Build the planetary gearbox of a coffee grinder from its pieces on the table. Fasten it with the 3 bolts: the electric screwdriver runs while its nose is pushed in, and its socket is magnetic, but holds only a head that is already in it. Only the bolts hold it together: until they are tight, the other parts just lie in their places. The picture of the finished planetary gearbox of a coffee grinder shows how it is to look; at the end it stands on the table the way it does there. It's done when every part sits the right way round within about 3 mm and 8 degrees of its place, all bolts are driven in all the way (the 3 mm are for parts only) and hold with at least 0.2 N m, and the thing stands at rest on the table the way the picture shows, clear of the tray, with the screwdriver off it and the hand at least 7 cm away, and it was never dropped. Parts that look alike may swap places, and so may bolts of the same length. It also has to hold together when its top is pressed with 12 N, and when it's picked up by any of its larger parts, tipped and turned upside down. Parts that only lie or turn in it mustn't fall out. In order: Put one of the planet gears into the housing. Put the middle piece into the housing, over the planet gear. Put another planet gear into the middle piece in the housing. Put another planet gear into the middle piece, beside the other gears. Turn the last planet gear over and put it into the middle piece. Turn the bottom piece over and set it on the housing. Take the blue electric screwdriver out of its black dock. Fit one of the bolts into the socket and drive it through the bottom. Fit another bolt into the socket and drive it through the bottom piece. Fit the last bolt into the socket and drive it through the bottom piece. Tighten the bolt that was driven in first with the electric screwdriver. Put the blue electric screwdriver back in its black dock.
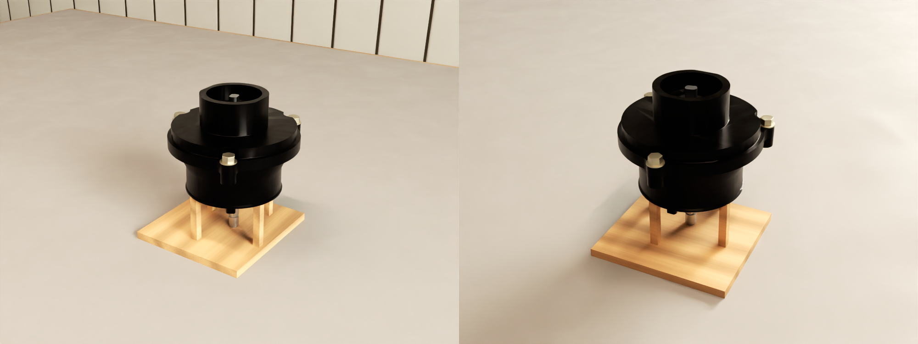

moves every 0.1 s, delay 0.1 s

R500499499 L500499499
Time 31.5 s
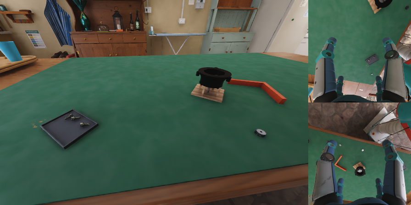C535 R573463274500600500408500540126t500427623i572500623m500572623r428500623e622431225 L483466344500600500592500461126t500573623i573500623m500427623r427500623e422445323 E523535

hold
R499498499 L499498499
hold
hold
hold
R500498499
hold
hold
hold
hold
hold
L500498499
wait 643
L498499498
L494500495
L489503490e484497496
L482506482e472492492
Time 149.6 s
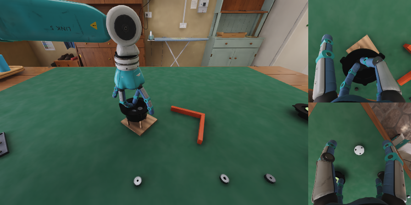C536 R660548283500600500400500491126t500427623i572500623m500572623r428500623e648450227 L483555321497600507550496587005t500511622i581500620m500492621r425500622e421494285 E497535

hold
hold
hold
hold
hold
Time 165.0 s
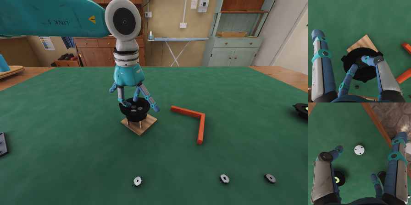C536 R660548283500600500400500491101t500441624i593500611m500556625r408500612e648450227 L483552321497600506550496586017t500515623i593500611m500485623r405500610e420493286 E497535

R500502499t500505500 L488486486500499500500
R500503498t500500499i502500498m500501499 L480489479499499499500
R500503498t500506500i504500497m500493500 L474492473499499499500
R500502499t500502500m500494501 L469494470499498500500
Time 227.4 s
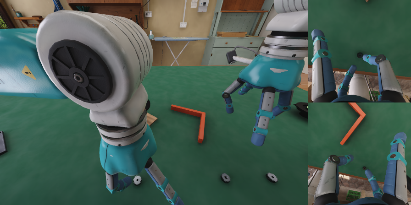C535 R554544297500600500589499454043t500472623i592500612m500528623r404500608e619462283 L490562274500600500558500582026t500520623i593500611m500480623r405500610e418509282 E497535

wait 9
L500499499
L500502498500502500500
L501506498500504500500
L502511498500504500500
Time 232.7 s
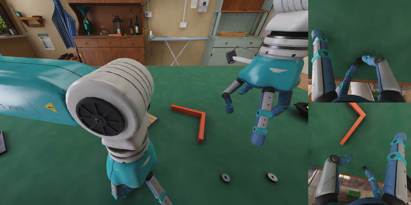C535 R554544298500600500589499454043t500472623i592500612m500528623r404500608e618462283 L491571274500600500563500578019t500516624i593500611m500483623r405500610e419512280 E497535

Lt500498500m500506500
Lt500496498m500506497r499500499
Lt500491494i501500500m500513492r501500501
Lt500486491i498500502m500520487r504500503
Lt500488493i495500504m500517490r506500505
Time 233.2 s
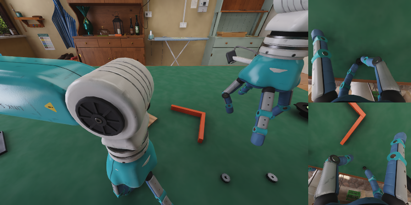C535 R554544298500600500589499454043t500472623i592500612m500528623r404500608e618462283 L491571274500600500563500578012t500513623i593500611m500487623r406500610e419512280 E497535

Lt500494497i495500504m500510494
Lt500493496i495500503m500512493r505500504
Lt500492495i497500502m500513492
Lt500491495i496500502m500514492
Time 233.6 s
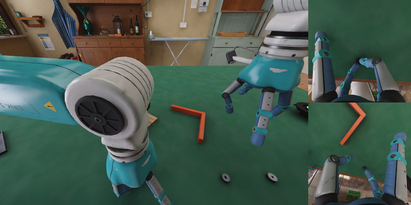C535 R554544298500600500589499454043t500472623i592500612m500528623r404500608e618462283 L491570273500600500563500578005t500509621i588500615m500490621r411500615e419512280 E497535

L500499500i494500504m500515491r502500501
L500496500r502500501
L501493500i494500503
L501490500t500490494i497500502r503500502
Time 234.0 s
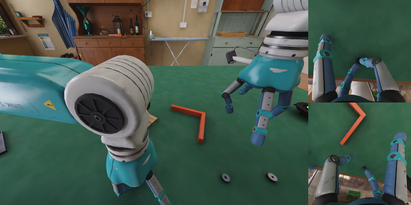C535 R554544298500600500589499454043t500472623i592500612m500528623r404500608e618462283 L491570274500600500563500578005t500509622i582500619m500491621r415500617e419512280 E497535

L501489499i498500501r504500503
L501492499i497500501
Li499500501r501500501
Li498500501r498500499
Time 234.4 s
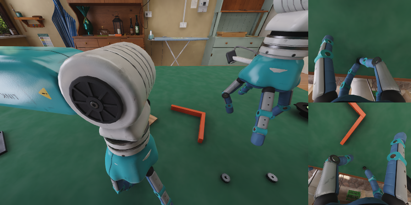C535 R554544298500600500589499454043t500472623i592500612m500528623r404500608e618462283 L491567274500600500563500578005t500509622i578500621m500491621r418500619e419511281 E497535

hold
Li501500499
Li500500499
hold
Li498500501
Li498500501
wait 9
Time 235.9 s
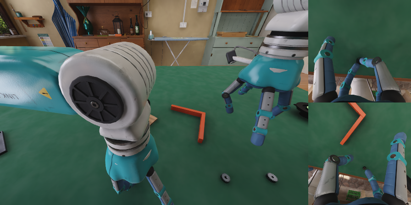C535 R554544298500600500589499454043t500472623i592500612m500528623r404500608e618462283 L491567274500600500563500578005t500509622i576500622m500491621r416500619e419511281 E497535

hold
hold
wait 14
L499495499
L499490500
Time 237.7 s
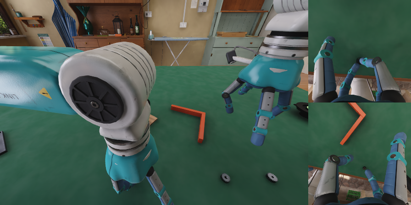C535 R554544298500600500589499454043t500472623i592500612m500528623r404500608e618462283 L491567274500600500563500578005t500509622i576500622m500491621r416500618e419511281 E497535

L500482503
L500476507
L499470510500499500500
L497467513
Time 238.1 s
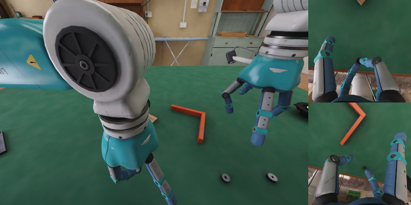C535 R554544298500600500589499454043t500472623i592500612m500528623r404500608e618462283 L491559276500600500563500578005t500509622i576500622m500491621r416500618e419507283 E497535

L497469519
L498473525501499500500
L497481530501499499500
L496489533500499499500
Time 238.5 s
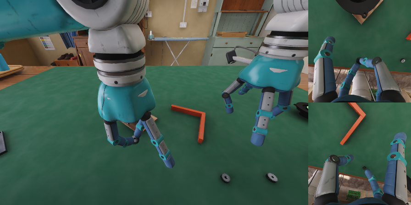C535 R554544298500600500589499454043t500472623i592500612m500528623r404500608e618462283 L490546285500600501562499579005t500509622i576500622m500491621r416500618e418499287 E497535

L496493534501499499500
L496495534501498499500
L496496535501498499500
L496496535
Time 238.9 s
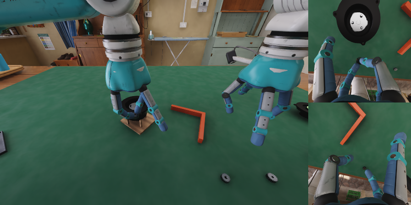C535 R554544298500600500589499454043t500472623i592500612m500528623r404500608e618462283 L488544301502600501560498580005t500509622i576500622m500491621r416500618e416495288 E497535

L497494533501499499500
L498493529501499499500
L498497521
L498501514501499500500
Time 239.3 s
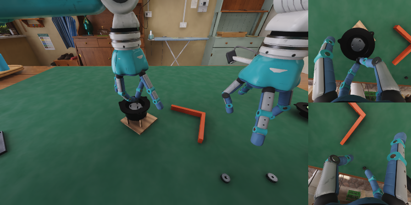C535 R554544298500600500589499454043t500472623i592500612m500528623r404500608e618462283 L487543315503600502559497581005t500509622i576500622m500491621r416500618e417491289 E497535

L499504507
L500505501
hold
hold
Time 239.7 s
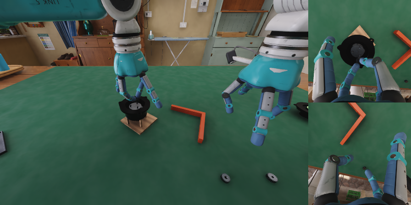C535 R554544298500600500589499454043t500472623i592500612m500528623r404500608e618462283 L487545318503600502558496581005t500509622i576500622m500491621r416500618e418492289 E497535

hold
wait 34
L500499499
L500500499500500499500
L500502499
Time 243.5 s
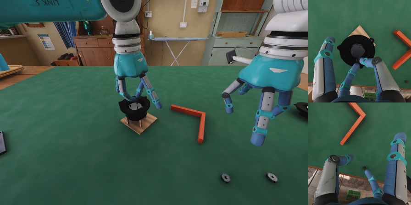C535 R554544298500600500589499454043t500472623i592500612m500528623r404500608e618462283 L487545318503600503558496581005t500509622i576500622m500491621r416500618e418492289 E497535

L501502499500501499500
L501503499500501499500
L501504499
L500504500
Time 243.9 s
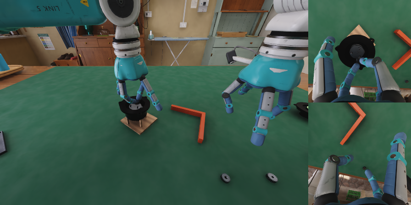C535 R554544298500600500589499454043t500472623i592500612m500528623r404500608e618462283 L487547318505600502559495581005t500509622i576500622m500491621r416500618e417493288 E497535

L500504500
L500503499
L500502499
L500502499
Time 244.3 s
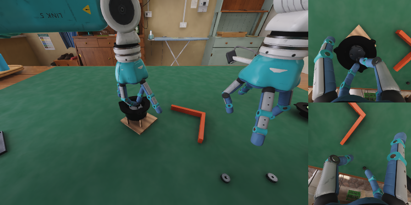C535 R554544298500600500589499454043t500472623i592500612m500528623r404500608e618462283 L487550318505600502559495581005t500509622i576500622m500491621r416500618e418494288 E497535

L500502499
L500501499
L500501500
L501501500
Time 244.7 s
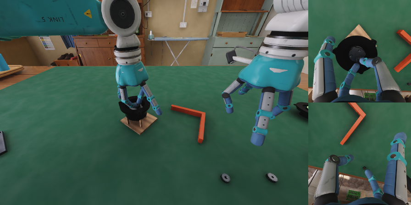C535 R554544298500600500589499454043t500472623i592500612m500528623r404500608e618462283 L487551318505600502559495581005t500509622i576500622m500491621r416500618e418495288 E497535

L500501500
L500501499
hold
hold
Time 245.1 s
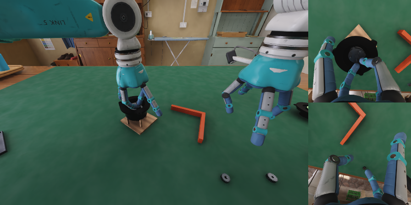C535 R554544298500600500589499454043t500472623i592500612m500528623r404500608e618462283 L487552318505600502559495581005t500509622i576500622m500491621r416500618e418496288 E497535

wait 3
Lr499500499
Lt500493496i504500498m500510494r496500497
Lt500500499i513500493m500501499
Lt500505501i514500492m500495502r490500492
Lt500507502i511500493m500493503r490500492
Lt500507502i510500493m500492503
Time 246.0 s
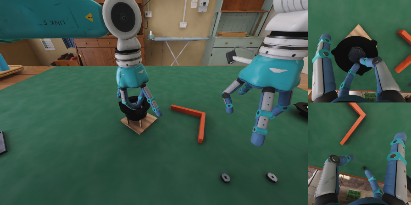C535 R554544298500600500589499454043t500472623i592500612m500528623r404500608e618462283 L487552318505600502559495581006t500510621i586500617m500491621r416500618e418496288 E497535

Lt500507502i508500494m500493502
L500496500t500505502m500498501r495500496
L500492499t500500501
L501490499t500498500
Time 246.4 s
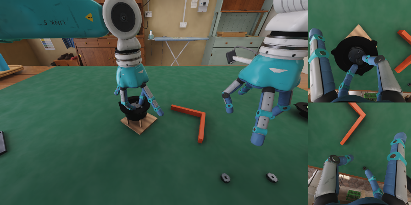C535 R554544298500600500589499454043t500472623i592500612m500528623r404500608e618462283 L487552318505600502559495581020t500518624i596500609m500484623r411500614e418496288 E497535

L501492499t500497499m500501499
L501495499i501500499m500501499r497500497
L500496499r497500497
hold
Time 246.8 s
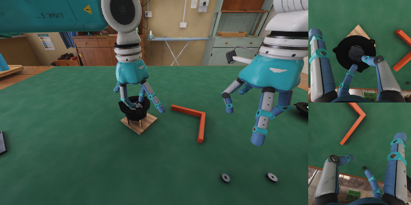C535 R554544298500600500589499454043t500472623i592500612m500528623r404500608e618462283 L487549318505600502559495581018t500516623i595500609m500484623r409500613e418494288 E497535

L500498499r497500498
hold
hold
Lr496500496
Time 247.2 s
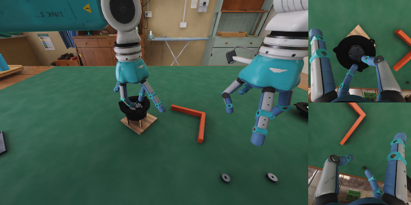C535 R554544298500600500589499454043t500472623i592500612m500528623r404500608e618462283 L487549318505600502559495581017t500515623i595500610m500485623r408500612e418494288 E497535

hold
hold
hold
hold
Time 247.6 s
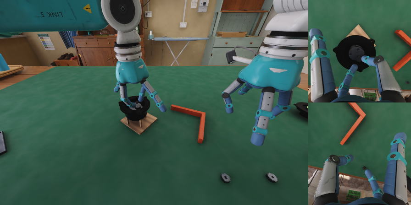C535 R554544298500600500589499454043t500472623i592500612m500528623r404500608e618462283 L487549318505600502559495581017t500515623i595500610m500485623r404500609e418494288 E497535

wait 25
Re494486503
Re488474504 Le500502499
Re485472504
Re484474503
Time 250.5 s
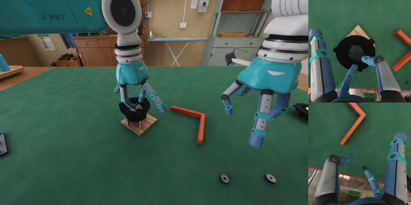C536 R555545296500600500590500456043t500472623i592500612m500528623r404500608e617457283 L488550316505600503558495582017t500515623i595500610m500485623r404500608e420495285 E497535

Re482472504
Re480473504
Re478474503
R500499499e476475502
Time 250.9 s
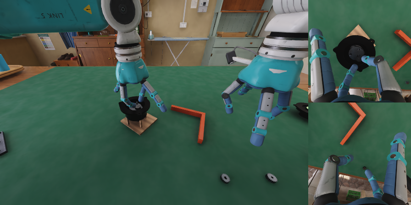C535 R553544297500600500589500454043t500472623i592500612m500528623r404500608e608444286 L487549318505600502559495581017t500515623i595500610m500485623r404500608e418495288 E497535

Re474475501
Re476479501
hold
hold
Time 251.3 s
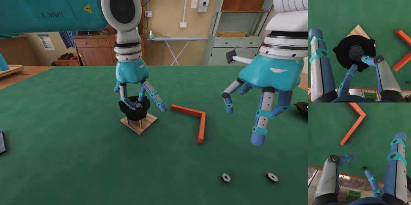C535 R553543297500600500589500454043t500472623i592500612m500528623r404500608e597433286 L487549318505600502559495581017t500515623i595500610m500485623r404500608e418495288 E497535

hold
hold
hold
hold
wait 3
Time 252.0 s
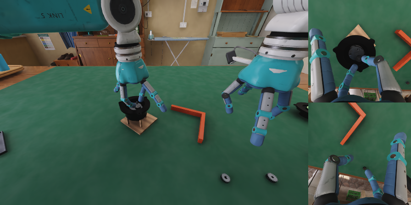C535 R553544297500600500589500454043t500472623i592500612m500528623r404500608e597433286 L487549318505600502559495581017t500515623i595500610m500485623r404500608e418495288 E497535

hold
hold
hold
hold
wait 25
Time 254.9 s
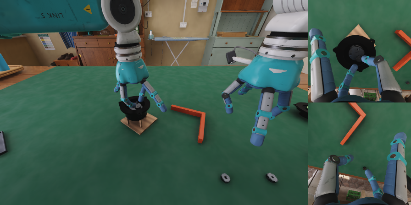C535 R553544297500600500589500454043t500472623i592500612m500528623r404500608e597433286 L487549318505600502559495581017t500515623i595500610m500485623r404500608e418495288 E497535

hold
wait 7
R502500497t500503499m500496499r500500501 L499496499
R505503492t500509497i502500498m500486495r503500503e510508499 L497494498
R510508483500501500500t500514495i499500501m500479492r505500504e521516498 L490490495
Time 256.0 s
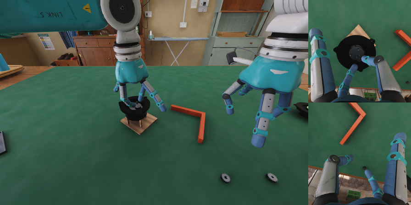C535 R554544297500600500589500455040t500473622i592500612m500527623r403500608e597433286 L487549318505600502559495581017t500515623i595500610m500485623r404500608e418495288 E497535

R516513475500502500500t500518492i497500502m500475487r507500506e529523496 L481486492500501500500
R520515469501502500500t500511496i495500504m500485494r507500506e536530493 L470484491500502501500
R521516465501503500500t500509497m500489495r505500504e541536488 L461484491499502501500
R520518467t500503501i494500504m500498502r505500503e534535487 L456484489499502501500
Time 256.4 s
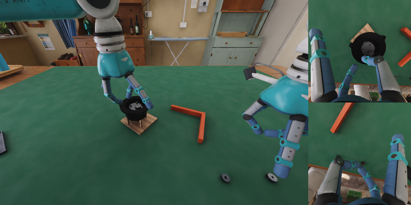C535 R561551285500600500588500452000t500491616i588500615m500503613r412500615e609443284 L476543315504600502560496580017t500515623i595500610m500485623r404500608e409492287 E497535

R518521472500502500500t500505499i497500502m500496499 L454485486499503501500
R511518481t500489506i510500492m500518510r490500492 L453485485499503501500
R505514489r486500489 L453486485499502502500
R502508495m500516508 L454487485499502502500
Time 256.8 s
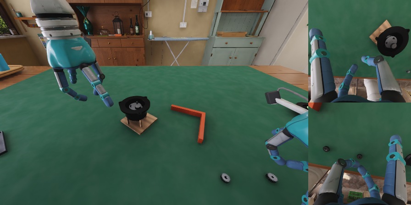C535 R568560275500600500586500450007t500488620i589500614m500508618r413500616e620456280 L456537309503600501563497577017t500515623i595500610m500485623r404500608e391488280 E497535

Rr494500495 L455487486499502501500
L458487487499502501500
L461487488500502501500
L469489490500502501500
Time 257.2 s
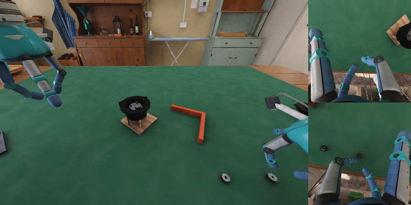C535 R568561275501600500586500450025t500481623i596500609m500519623r404500609e620458281 L437532303501600500566499575017t500515623i595500610m500485623r404500608e375482268 E497535

L479491494499502501500
L489494497
L496497499
hold
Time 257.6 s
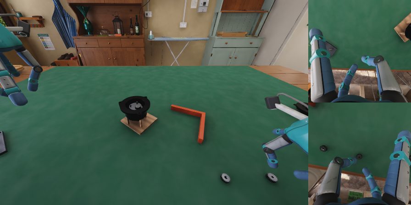C535 R568561275501600500586500450025t500481623i596500609m500519623r404500609e620458281 L428530301500600500567500574017t500515623i595500610m500485623r404500608e368478261 E497535

hold
hold
hold
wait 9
R500500499500501500500
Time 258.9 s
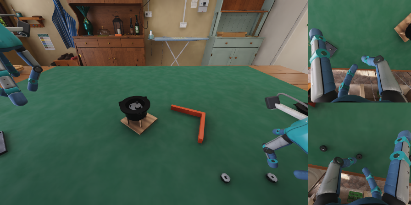C535 R568561275501600500586500450025t500481623i596500609m500519623r404500609e620458281 L428530301500600500567500574017t500515623i595500610m500485623r404500608e368478261 E497535

R500504500500502500500
R500508501500503500500
R500513501500504500500
R500515501500503500500
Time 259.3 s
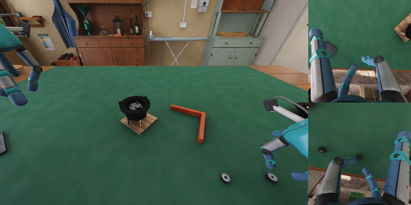C535 R568564275501600500585500447025t500481623i596500609m500519623r404500609e620460281 L428530301500600500567500574017t500515623i595500610m500485623r404500608e368478261 E497535

R500514499500502500500
R500510499e496509504
R500505499
R499502499
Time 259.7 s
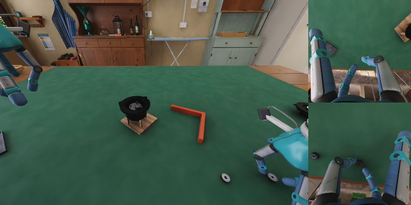C535 R568570275501600500583499445025t500481623i596500609m500519623r404500609e619466283 L428530301500600500567500574017t500515623i595500610m500485623r404500608e368478261 E497535

hold
hold
hold
hold
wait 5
